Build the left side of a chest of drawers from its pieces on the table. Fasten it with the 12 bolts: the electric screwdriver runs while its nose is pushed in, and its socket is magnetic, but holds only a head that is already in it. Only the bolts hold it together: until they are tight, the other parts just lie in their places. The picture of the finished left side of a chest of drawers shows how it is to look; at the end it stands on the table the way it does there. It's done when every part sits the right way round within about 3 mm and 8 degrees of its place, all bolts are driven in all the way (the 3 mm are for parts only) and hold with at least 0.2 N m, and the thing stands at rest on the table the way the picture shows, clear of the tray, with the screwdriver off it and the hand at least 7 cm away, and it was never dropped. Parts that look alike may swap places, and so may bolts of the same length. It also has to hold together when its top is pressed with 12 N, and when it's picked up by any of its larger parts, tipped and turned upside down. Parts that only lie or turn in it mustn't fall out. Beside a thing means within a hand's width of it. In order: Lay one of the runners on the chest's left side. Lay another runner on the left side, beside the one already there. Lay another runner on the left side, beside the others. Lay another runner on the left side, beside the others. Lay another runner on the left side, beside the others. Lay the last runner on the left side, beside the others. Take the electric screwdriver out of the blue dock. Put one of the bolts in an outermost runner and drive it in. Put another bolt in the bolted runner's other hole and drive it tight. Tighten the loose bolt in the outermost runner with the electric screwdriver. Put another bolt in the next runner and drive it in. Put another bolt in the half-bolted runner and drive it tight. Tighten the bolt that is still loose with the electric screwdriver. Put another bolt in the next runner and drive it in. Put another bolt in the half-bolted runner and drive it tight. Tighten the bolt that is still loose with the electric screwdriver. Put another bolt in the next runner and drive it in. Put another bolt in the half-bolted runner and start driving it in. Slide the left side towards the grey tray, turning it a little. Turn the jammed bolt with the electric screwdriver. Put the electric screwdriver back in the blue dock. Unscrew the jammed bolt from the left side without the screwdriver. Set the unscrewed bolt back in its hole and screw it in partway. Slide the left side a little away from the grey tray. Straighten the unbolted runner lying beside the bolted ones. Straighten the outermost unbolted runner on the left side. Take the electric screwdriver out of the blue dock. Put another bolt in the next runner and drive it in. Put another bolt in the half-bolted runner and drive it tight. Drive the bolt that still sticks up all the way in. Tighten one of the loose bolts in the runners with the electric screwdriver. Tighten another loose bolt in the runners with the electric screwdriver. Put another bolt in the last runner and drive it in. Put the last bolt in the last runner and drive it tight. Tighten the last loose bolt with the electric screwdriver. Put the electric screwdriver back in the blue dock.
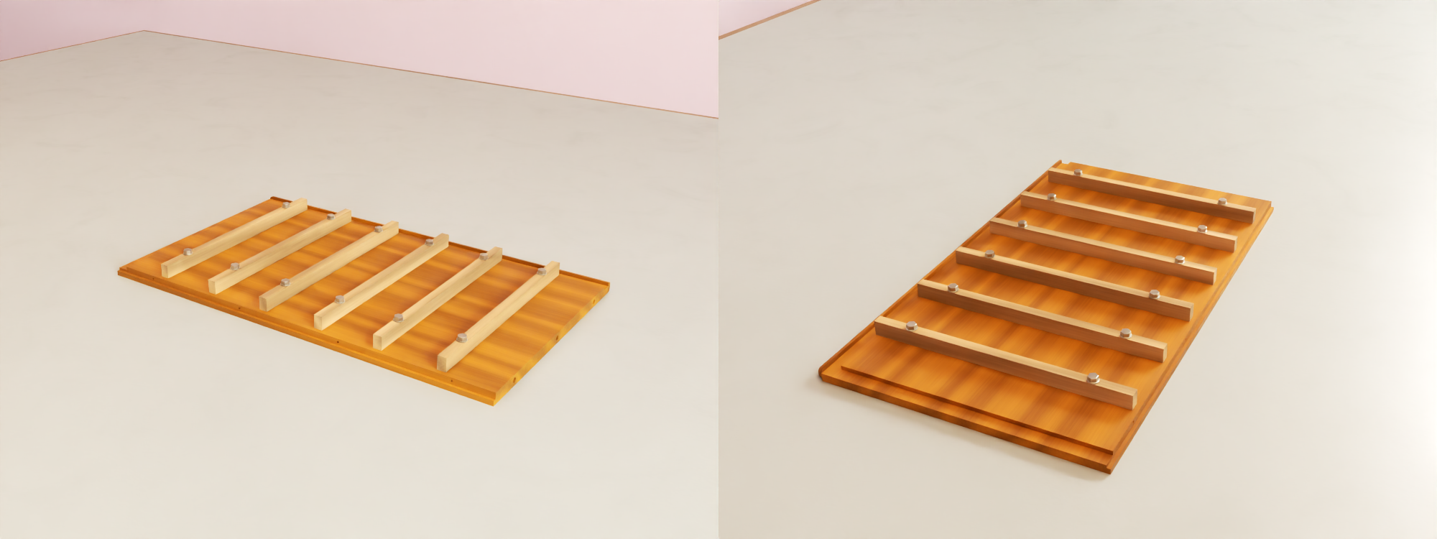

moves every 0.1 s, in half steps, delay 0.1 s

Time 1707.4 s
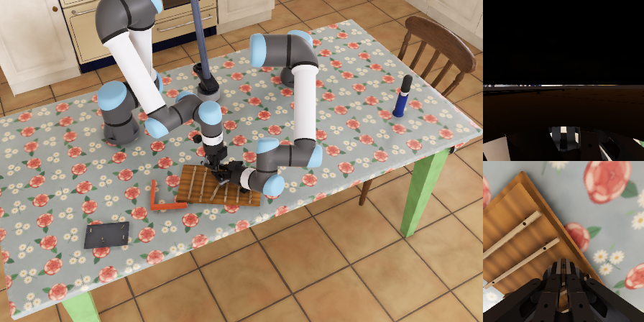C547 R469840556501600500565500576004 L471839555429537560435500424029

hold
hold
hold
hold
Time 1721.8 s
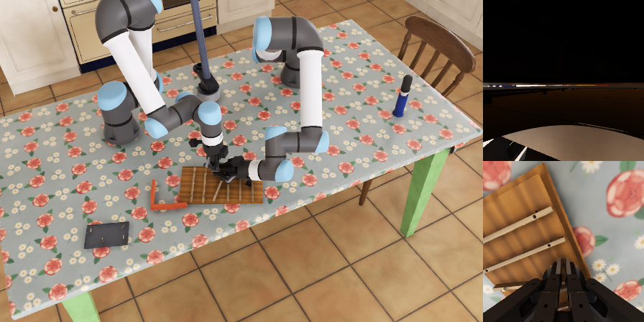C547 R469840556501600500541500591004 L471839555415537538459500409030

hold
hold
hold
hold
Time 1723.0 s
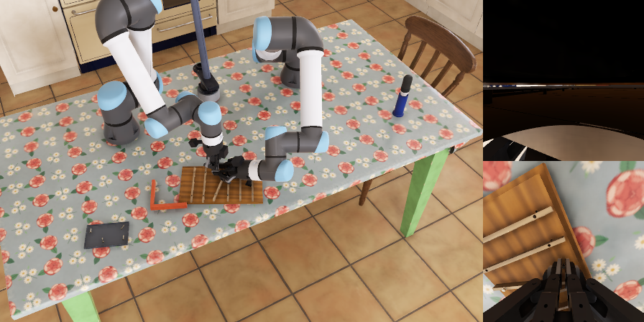C547 R469840556501600500541500591004 L471839555415537538459500409030

hold
hold
R499508497499496502500 L499500502500496500500
R499508497499492502500 L499500502500492500500
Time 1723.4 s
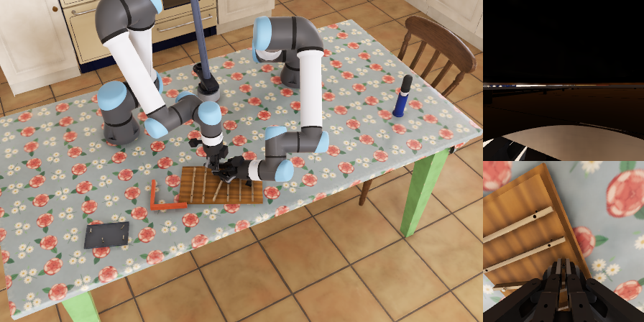C547 R469840556501600500541500591004 L471839555415537538459500409030

R499508497500490500500 L499500502500490500500
R499508497500492500500 L499500502500492500500
hold
hold
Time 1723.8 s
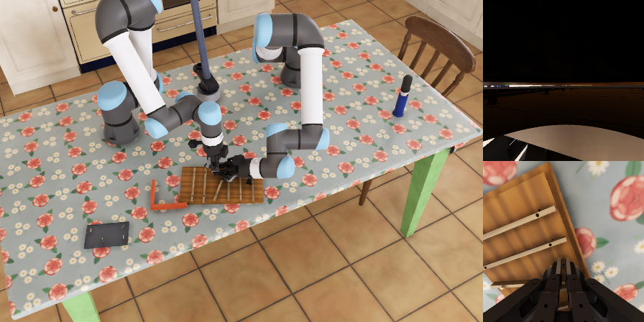C547 R469840556501600500535500594004 L471839555413537532465500406030

hold
hold
hold
hold
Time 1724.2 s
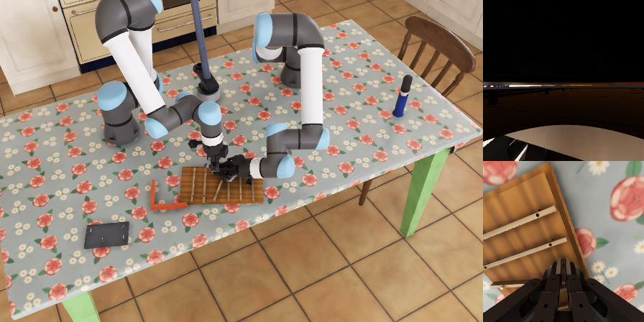C547 R469840556501600500535500594004 L471839555413537532465500406030

hold
hold
hold
hold
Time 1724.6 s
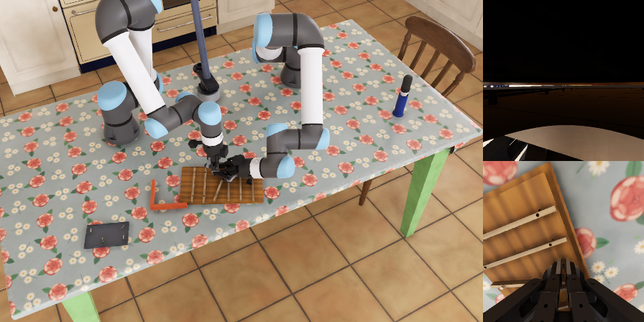C547 R469840556501600500535500594004 L471839555413537532465500406030

hold
hold
hold
hold
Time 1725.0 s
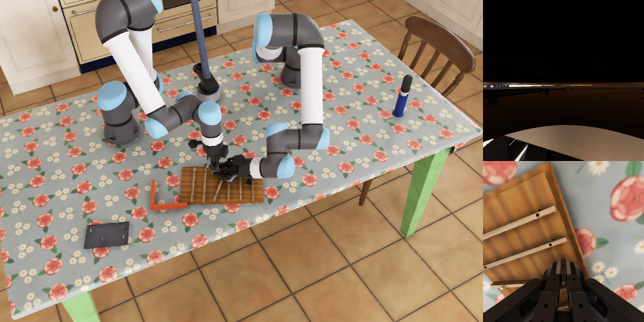C547 R469840556501600500535500594004 L471839555413537532465500406030

hold
hold
hold
hold
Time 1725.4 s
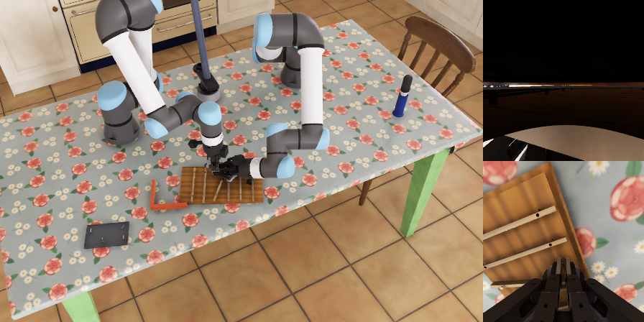C547 R469840556501600500535500594004 L471839555413537532465500406030

hold
hold
hold
hold
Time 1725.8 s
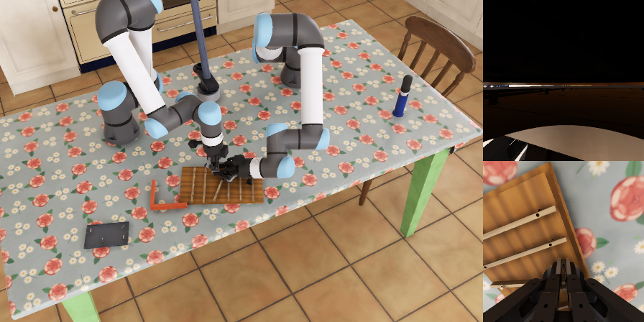C547 R469840556501600500535500594004 L471839555413537532465500406030

hold
hold
hold
hold
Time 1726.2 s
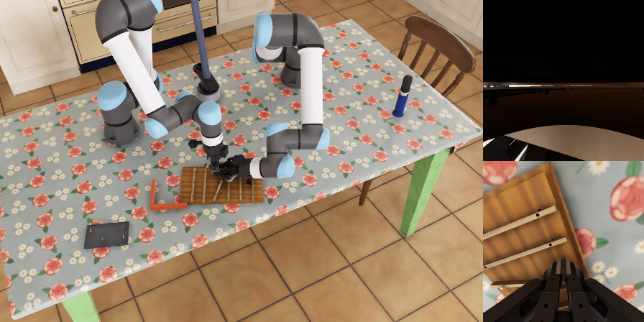C547 R469840556501600500535500594004 L471839555413537532465500406030

hold
hold
hold
hold
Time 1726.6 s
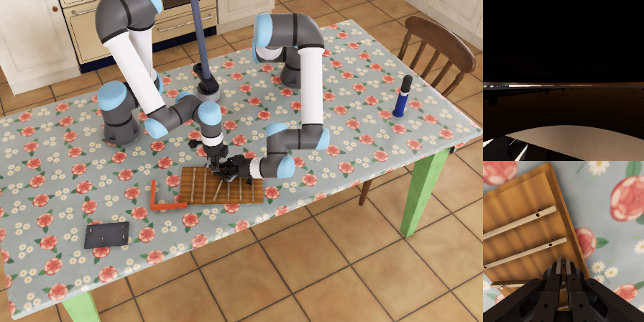C547 R469840556501600500535500594004 L471839555413537532465500406030

hold
hold
hold
hold
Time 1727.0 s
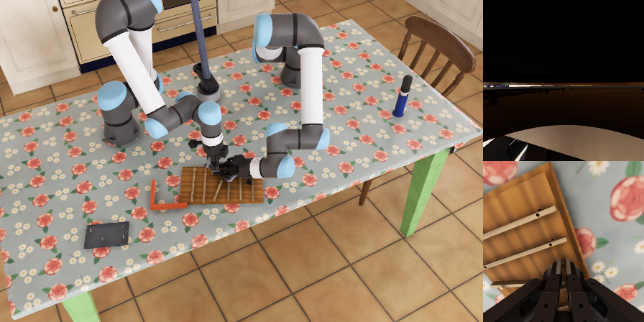C547 R469840556501600500535500594004 L471839555413537532465500406030

hold
hold
hold
hold
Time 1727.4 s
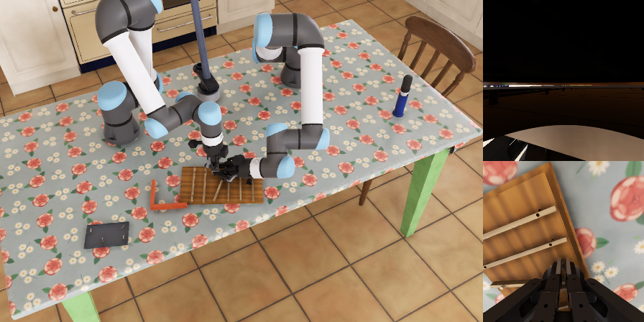C547 R469840556501600500535500594004 L471839555413537532465500406030

hold
hold
hold
R501508498500496500500 L499500502500496500500
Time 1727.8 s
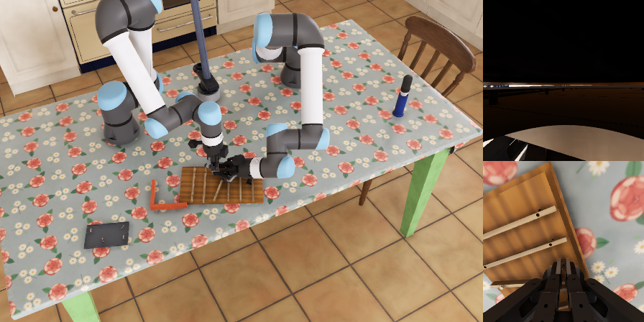C547 R469840556501600500535500594004 L471839555413537532465500406030

R501508498500492500500 L499500502500492500500
R501508498500492500500 L499500502500492500500
R501508498500492500500 L499500502499492502500
R501508498499494502500 L499500502499494502500
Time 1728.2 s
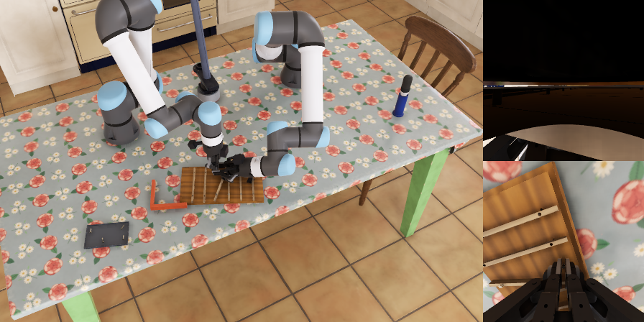C547 R469840556501600500530500595004 L471839555412537528470500405030

hold
hold
hold
hold
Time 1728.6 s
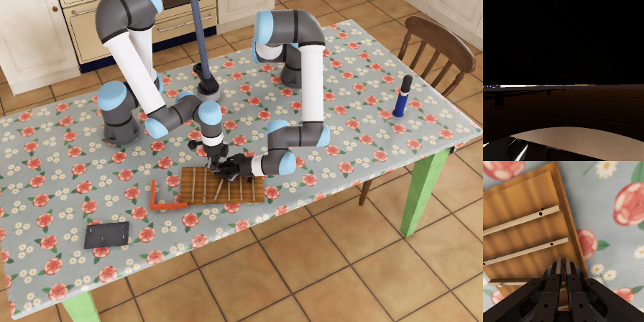C547 R469840556501600499528500596004 L471839555411537526472499404030

hold
R501508498500500500500
hold
hold
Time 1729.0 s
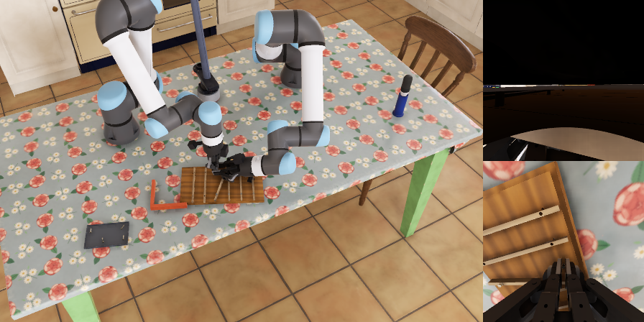C547 R469840556501600500528500596004 L471839555411537526472499404030

L499500502500500500500
hold
hold
hold
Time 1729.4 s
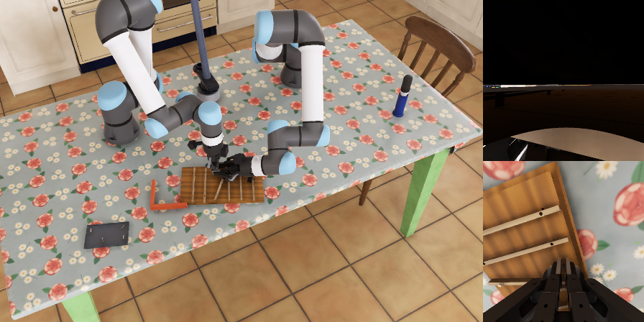C547 R469840556501600500528500596004 L471839555411537526472499404030

hold
hold
hold
hold
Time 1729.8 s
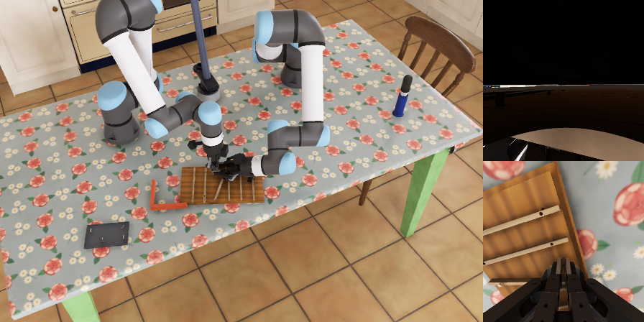C547 R469840556501600500528500596004 L471839555411537526472499404030

hold
hold
hold
hold
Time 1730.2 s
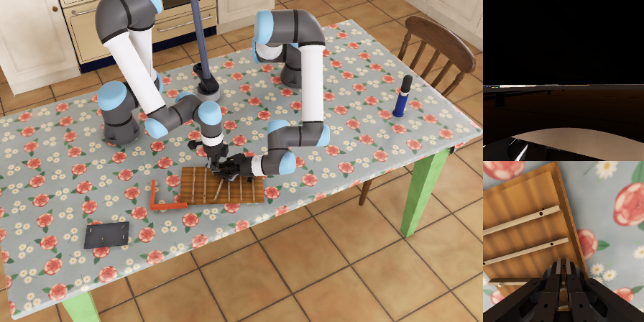C547 R469840556501600500528500596004 L471839555411537526472499404030

hold
hold
hold
hold
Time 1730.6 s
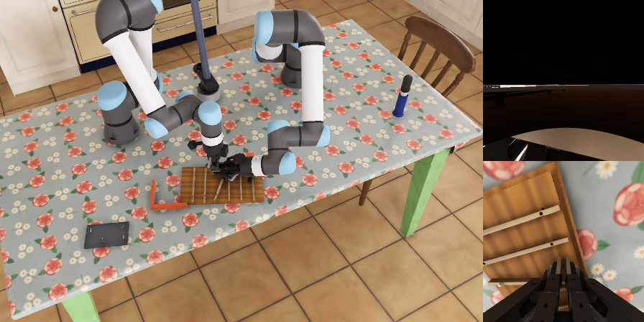C547 R469840556501600500528500596004 L471839555411537526472499404030

hold
hold
hold
hold
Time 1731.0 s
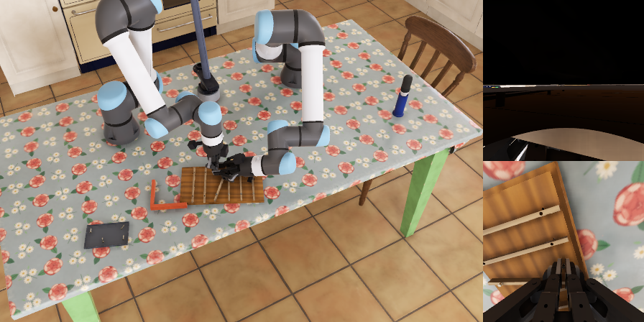C547 R469840556501600500528500596004 L471839555411537526472499404030

hold
hold
hold
hold
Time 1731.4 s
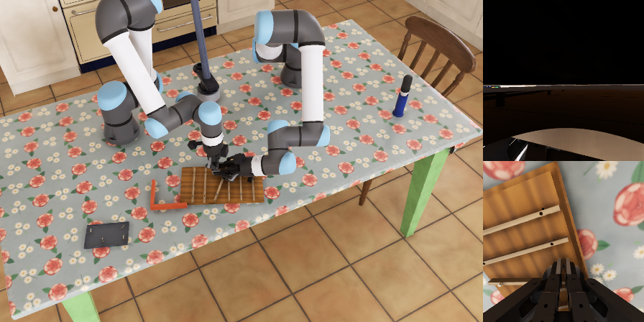C547 R469840556501600500528500596004 L471839555411537526472499404030

hold
hold
hold
hold
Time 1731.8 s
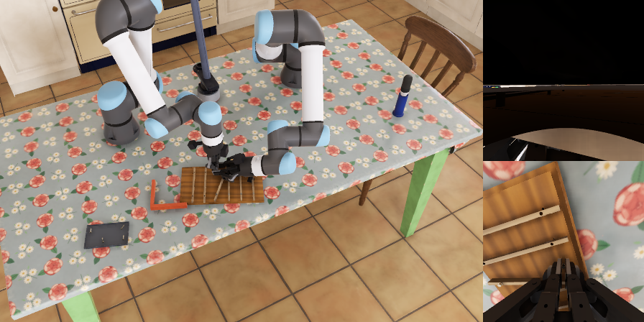C547 R469840556501600500528500596004 L471839555411537526472499404030

hold
hold
hold
hold
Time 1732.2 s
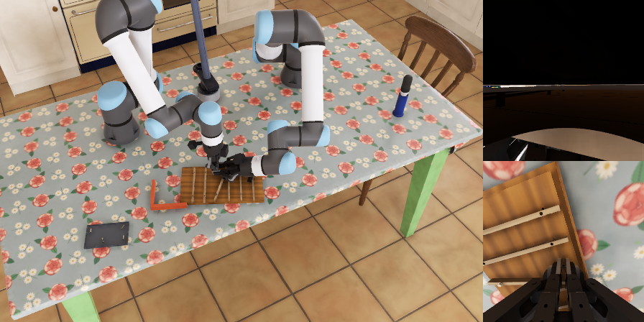C547 R469840556501600500528500596004 L471839555411537526472499404030

hold
hold
hold
hold
